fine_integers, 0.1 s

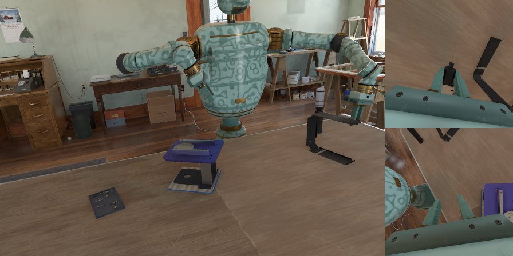R 372 -233 276, 0 49 -87, 93 -31 -18, 40. L 506 372 105, 1 -24 -97, 24 -94 23, 24. Base. Camera 1406 -572 537, -91 22 -34, 27 96 -9
37221,-23250,27615,-22167,-15205,-3992,4022,50573,37169,10533,28820,3557,-209,2417,0,0,0

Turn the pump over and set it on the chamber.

37843,-20283,27934,-20261,-14910,-5606,4822,49385,33035,13729,27372,495,51,29,5,0,1
